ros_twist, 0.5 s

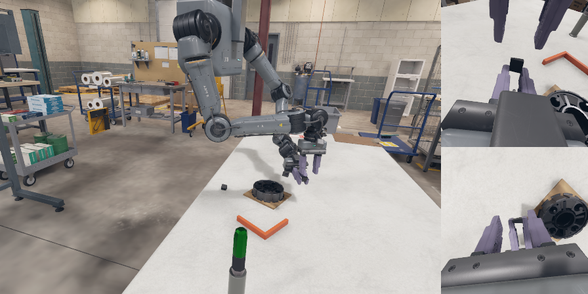R 465 -75 153, 5 -8 -100, -86 -51 0, 44. L 448 -52 94, 48 -83 -27, -87 -50 -1, 19. Base. Camera 508 -1004 549, -39 85 -34, 90 43 4

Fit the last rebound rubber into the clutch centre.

right_twist: {linear: {x: -0.009, y: 0.007, z: -0.037}, angular: {x: 0.01, y: 0.01, z: 0.10}}
right_gripper: {position: 0.029}
left_twist: {linear: {x: 0.000, y: 0.000, z: 0.000}, angular: {x: 0.00, y: 0.00, z: 0.00}}
left_gripper: {position: 0.011}
cmd_vel: {linear: {x: 0.000, y: 0.000}, angular: {z: 0.000}}
